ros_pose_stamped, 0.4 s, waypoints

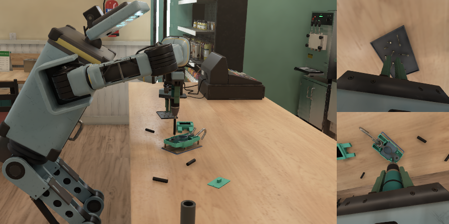R 471 -31 223, 0 1 -100, 1 -100 -1, 37. L 496 513 33, 0 0 -100, -86 51 0, 12. Base. Camera 293 -1575 578, 9 96 -26, 100 -9 2
right_pose: {position: {x: 0.4708, y: -0.0312, z: 0.2233}, orientation: {x: -1.000, y: -0.006, z: 0.000, w: 0.003}}
right_gripper: {position: 0.0369}
left_pose: {position: {x: 0.4956, y: 0.5126, z: 0.0326}, orientation: {x: 0.494, y: -0.870, z: 0.002, w: 0.000}}
left_gripper: {position: 0.0122}
base: {forward: 0.0000, left: 0.0000, turn_left: 0.000}

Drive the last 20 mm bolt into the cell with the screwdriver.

right_pose: {position: {x: 0.4688, y: -0.0310, z: 0.2133}, orientation: {x: -1.000, y: -0.006, z: 0.001, w: 0.007}}
right_gripper: {position: 0.0000}
left_pose: {position: {x: 0.4859, y: 0.4986, z: 0.0273}, orientation: {x: 0.497, y: -0.868, z: 0.003, w: 0.001}}
base: {forward: 0.0000, left: 0.0004, turn_left: 0.000}
